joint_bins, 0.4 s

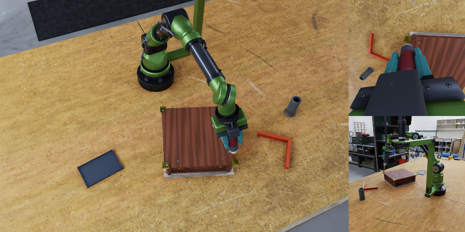R joints -1 34 -1 63 -13 86 -15, 548 48 233, 18 19 -97, -18 -96 -22, 33. Camera 943 -341 1097, -53 24 -81, 41 91 1

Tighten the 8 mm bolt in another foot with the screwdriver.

162 114 142 159 175 103 100 62
